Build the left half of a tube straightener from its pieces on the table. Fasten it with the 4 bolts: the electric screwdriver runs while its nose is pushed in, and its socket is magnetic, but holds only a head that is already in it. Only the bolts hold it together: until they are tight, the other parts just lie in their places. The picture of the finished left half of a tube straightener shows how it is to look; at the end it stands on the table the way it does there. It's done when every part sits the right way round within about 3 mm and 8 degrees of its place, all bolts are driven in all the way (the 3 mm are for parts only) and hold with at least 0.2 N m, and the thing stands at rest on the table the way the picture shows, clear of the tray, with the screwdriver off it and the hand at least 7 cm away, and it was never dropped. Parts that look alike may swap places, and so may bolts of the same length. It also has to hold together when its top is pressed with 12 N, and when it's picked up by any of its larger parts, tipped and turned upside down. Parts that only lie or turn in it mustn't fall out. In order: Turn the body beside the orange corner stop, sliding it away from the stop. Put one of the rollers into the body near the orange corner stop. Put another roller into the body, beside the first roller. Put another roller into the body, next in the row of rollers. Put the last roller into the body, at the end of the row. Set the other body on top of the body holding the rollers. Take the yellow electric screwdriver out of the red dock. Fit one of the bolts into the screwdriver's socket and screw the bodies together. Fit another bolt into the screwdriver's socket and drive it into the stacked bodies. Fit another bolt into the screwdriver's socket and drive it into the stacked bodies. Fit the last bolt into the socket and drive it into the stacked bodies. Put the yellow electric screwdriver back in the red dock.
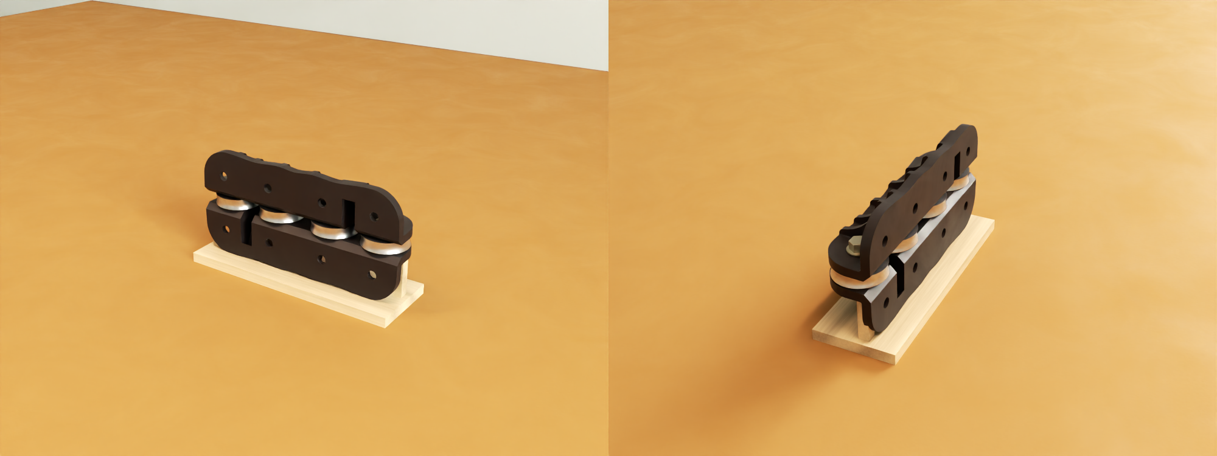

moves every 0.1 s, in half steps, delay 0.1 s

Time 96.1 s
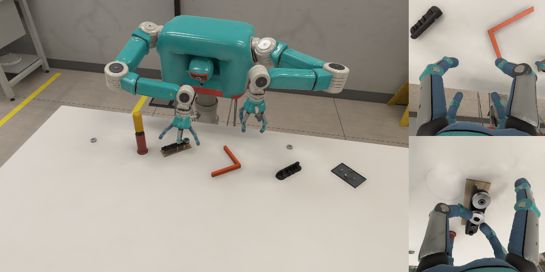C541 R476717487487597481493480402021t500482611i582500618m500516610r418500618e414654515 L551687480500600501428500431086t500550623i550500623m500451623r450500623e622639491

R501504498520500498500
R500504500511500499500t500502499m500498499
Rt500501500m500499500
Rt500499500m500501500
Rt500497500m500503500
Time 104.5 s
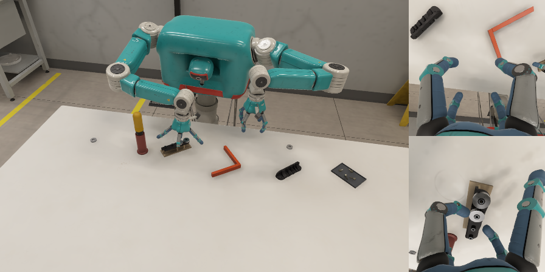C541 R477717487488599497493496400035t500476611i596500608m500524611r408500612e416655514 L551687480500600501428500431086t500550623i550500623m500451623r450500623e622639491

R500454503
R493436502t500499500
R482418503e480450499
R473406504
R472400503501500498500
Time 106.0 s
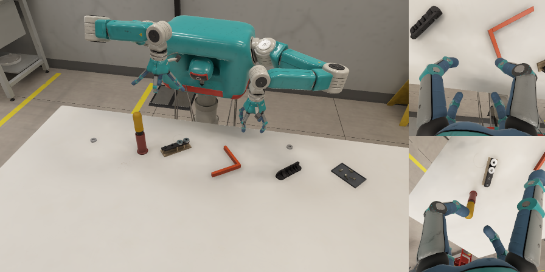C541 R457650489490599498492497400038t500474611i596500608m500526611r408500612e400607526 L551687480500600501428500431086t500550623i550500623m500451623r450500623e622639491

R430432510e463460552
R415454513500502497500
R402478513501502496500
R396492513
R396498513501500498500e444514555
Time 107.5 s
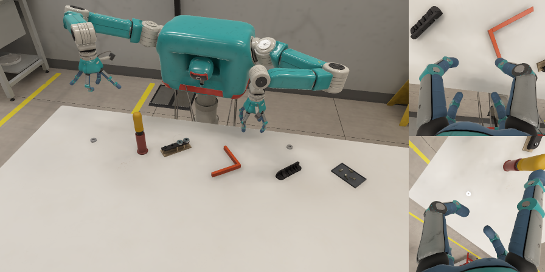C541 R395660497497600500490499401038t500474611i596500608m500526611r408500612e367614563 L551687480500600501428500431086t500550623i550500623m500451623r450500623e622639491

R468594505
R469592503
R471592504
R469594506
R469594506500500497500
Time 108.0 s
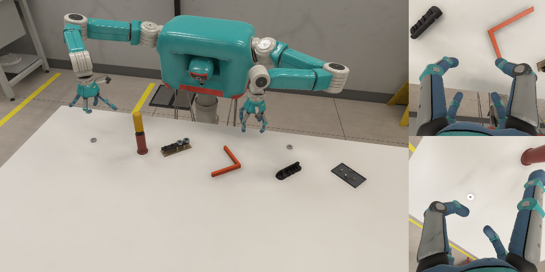C541 R387686498499600500490500401038t500474611i596500608m500526611r408500612e363624566 L551687480500600501428500431086t500550623i550500623m500451623r450500623e622639491

R471592504
R473588504
R483576505
R490562502
R494546501
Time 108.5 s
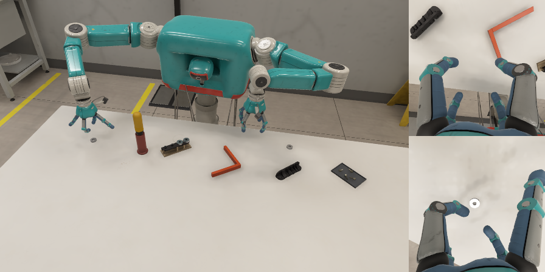C541 R380711499500600500490500401038t500474611i596500608m500526611r408500612e362635565 L551687480500600501428500431086t500550623i550500623m500451623r450500623e622639491

R499532502
R499516502
hold
R502498501
hold
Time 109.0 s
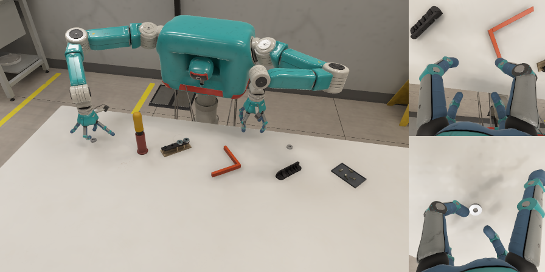C541 R379719499500600500490500401038t500474611i596500608m500526611r408500612e362639564 L551687480500600501428500431086t500550623i550500623m500451623r450500623e622639491

R502496501
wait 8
R499498502
R499504502
R499508502
R499508502
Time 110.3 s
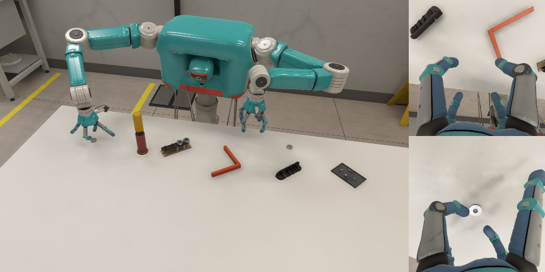C541 R379720499500600500490500401038t500474611i596500608m500526611r408500612e362639564 L551687480500600501428500431086t500550623i550500623m500451623r450500623e622639491

R499506502
R499506502
R499506502
R499506502
R499508502
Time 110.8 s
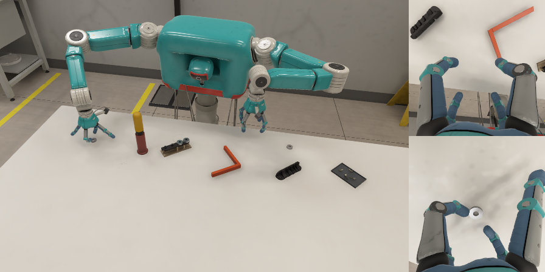C541 R378723499500600500490500401038t500474611i596500608m500526611r408500612e363641564 L551687480500600501428500431086t500550623i550500623m500451623r450500623e622639491

R499508502
R499508502
R499506502e502498494
R499506502
R500506500
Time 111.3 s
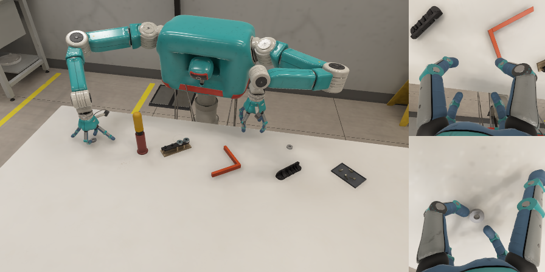C541 R378726499500600500490500401038t500474611i596500608m500526611r408500612e363642563 L551687480500600501428500431086t500550623i550500623m500451623r450500623e622639491

R500508503
R500506503
R500506503
R500504500
R500502500
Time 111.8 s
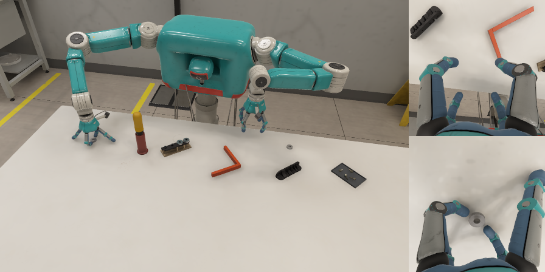C541 R378729499500600500490500401038t500474611i596500608m500526611r408500612e363643562 L551687480500600501428500431086t500550623i550500623m500451623r450500623e622639491

R502498501r496500496
Rm500500501
Rr495500495
R499496502
Rt500500501m500501501r497500497
hold
Rr498500498
Rr498500498
Rr498500498
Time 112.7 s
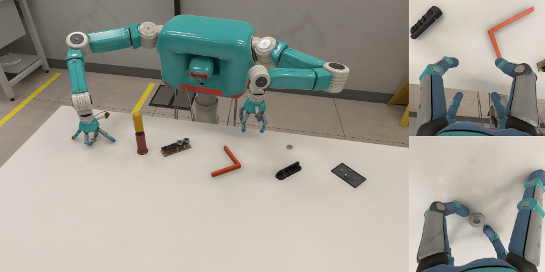C541 R378729499500600500490500401038t500474611i596500608m500525611r407500612e363643562 L551687480500600501428500431086t500550623i550500623m500451623r450500623e622639491

hold
Rr498500498
Rr497500497
Rr496500497
R502494501r496500496
Rt500505500m500495500r495500496
R502494501
Rr497500497
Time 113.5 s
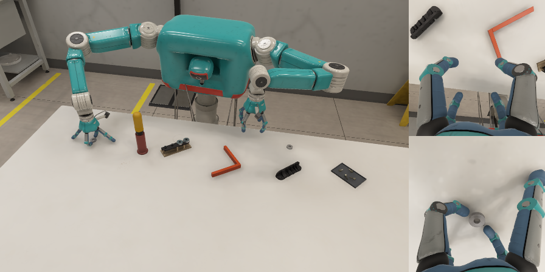C541 R378729499500600500490500401037t500475612i596500608m500525612r407500611e363643562 L551687480500600501428500431086t500550623i550500623m500451623r450500623e622639491

Rt500504500m500495500
Rm500495500
Rt500503500
Rt500500499m500498499
Rt500501498i498500502m500496497r499500499
Ri495500504r501500501
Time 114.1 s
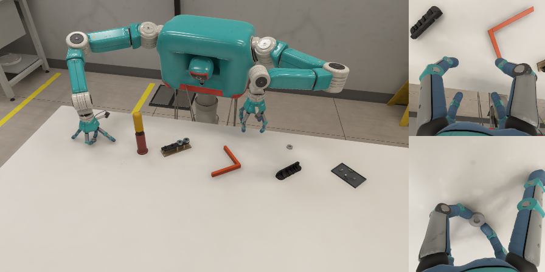C541 R378728499500600500490500401025t500481612i596500608m500519612r407500611e363643563 L551687480500600501428500431086t500550623i550500623m500451623r450500623e622639491

Rt500503498i494500505m500495497r503500502
Ri495500504m500496499r503500502
Ri495500504
Ri495500503r504500503
Rr505500503
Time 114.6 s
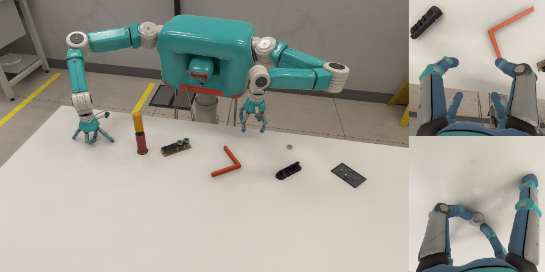C541 R378728499500600500490500401022t500481610i590500614m500517610r411500614e363643563 L551687480500600501428500431086t500550623i550500623m500451623r450500623e622639491

R499496502r505500503
R499492502i495500503
R502488501t500503499m500496498r504500503
R502480501i496500503r504500502
R500476500i497500502
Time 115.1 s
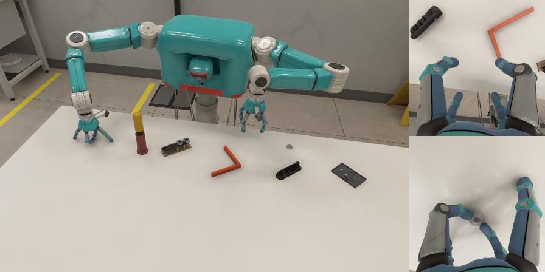C541 R378727499500600500490500401022t500482611i584500617m500517611r416500617e363642563 L551687480500600501428500431086t500550623i550500623m500451623r450500623e622639491

R500474500r501500501
R502478501
R500486503
Rr500500499
R500496500r498500499
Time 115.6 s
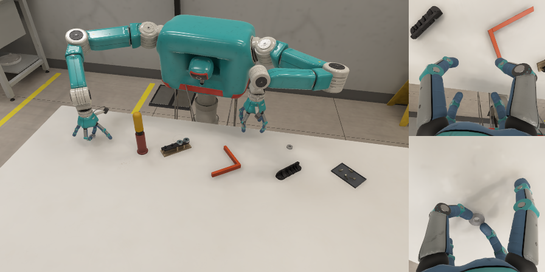C541 R378722499500600500490500401022t500482611i582500619m500517611r417500619e363640564 L551687480500600501428500431086t500550623i550500623m500451623r450500623e622639491

R500496500r499500499
Rr501500500
Rr499500499
Rr501500500
hold
Rr502500501
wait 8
